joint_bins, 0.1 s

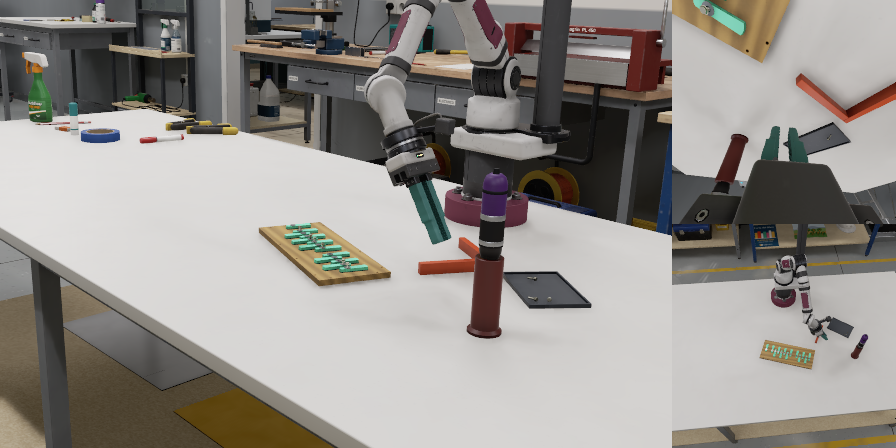R joints -12 40 104 34 50 45, 384 208 841, -5 50 -86, -99 -11 -1, 11. Camera 1346 1030 1213, -64 -71 -27, -75 66 2

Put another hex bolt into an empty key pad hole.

114 124 132 114 117 160 36
